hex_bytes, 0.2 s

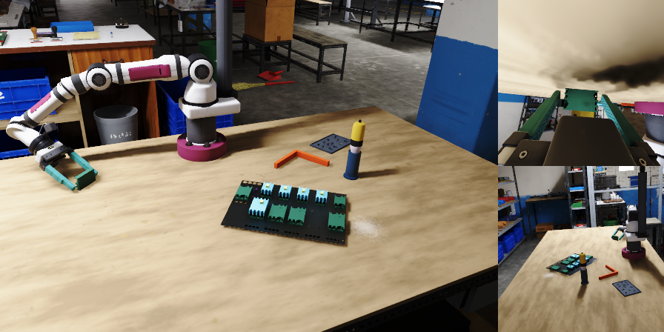R -474 602 1028, 80 50 -33, 38 0 92, 80. Camera 621, 1 47 88, 100 -2 0

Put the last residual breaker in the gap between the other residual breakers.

800800800800800800805
